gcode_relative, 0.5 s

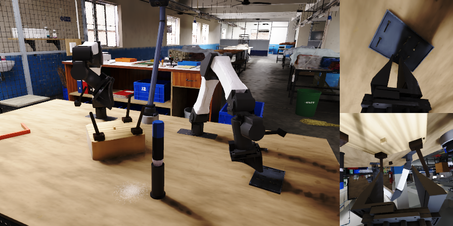R 330 -18 938, -34 69 -64, -87 -49 -7, 75. L 340 614 792, -5 23 -97, 97 25 1, 17. Camera 1135 604 1220, -88 -37 -30, -39 92 2

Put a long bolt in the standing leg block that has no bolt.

T2 G91 G1 X-1.3 Y-0.3 Z-2.5 A-0.4 B0.5 C0.1 S13.2
